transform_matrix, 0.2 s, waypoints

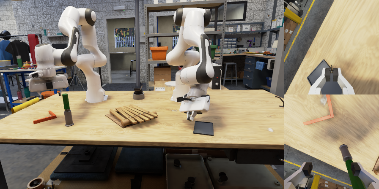R 521 -441 179, 1 0 -100, -56 83 0, 80. L 570 344 60, 55 -33 -77, -80 -48 -36, 5. Camera 1460 197 436, -96 -11 -26, -10 99 -4
right matrix: -0.826 -0.563 0.007 0.521 -0.563 0.826 0.001 -0.441 -0.006 -0.003 -1.000 0.179; gripper: 0.080
left matrix: 0.251 -0.798 0.549 0.570 -0.811 -0.482 -0.330 0.344 0.528 -0.362 -0.768 0.060; gripper: 0.005

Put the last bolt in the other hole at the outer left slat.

right matrix: -0.826 -0.563 0.007 0.521 -0.563 0.826 0.005 -0.441 -0.009 0.000 -1.000 0.179
left matrix: 0.042 -0.869 0.492 0.563 -0.909 -0.238 -0.342 0.330 0.415 -0.433 -0.800 0.065; gripper: 0.000
